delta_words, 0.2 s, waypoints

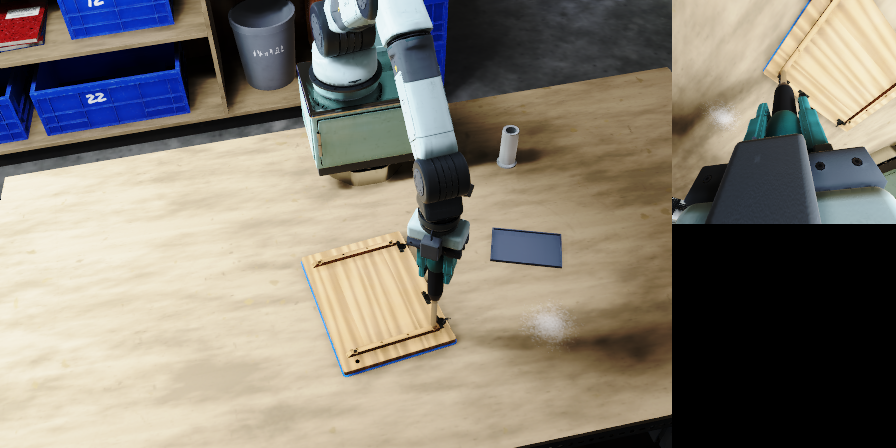R 116 982 839, 0 100 0, -91 0 42, 35. Camera 1173, -5 71 70, 100 6 0

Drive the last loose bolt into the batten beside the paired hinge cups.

R right 1 up 1 close 10
